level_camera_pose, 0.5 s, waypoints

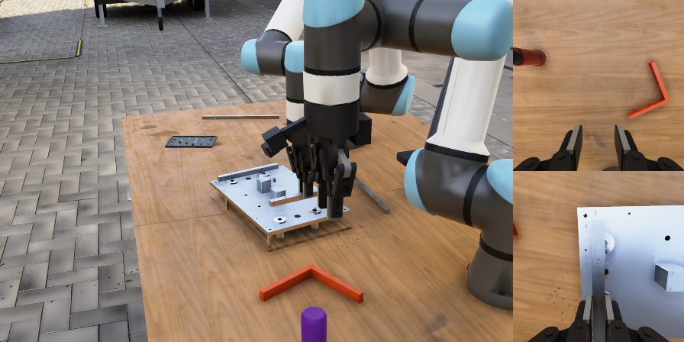R 86 515 1173, 1 100 -1, -43 1 90, 10. L 93 372 797, 0 100 0, -24 0 97, 34. Camera 1393, -1 38 93, 100 4 0
R521629543501600499457501590010 L523593449500600500476500597034

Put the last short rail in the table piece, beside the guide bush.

R522633543500600499455501589000 L523593449500600500477500597034
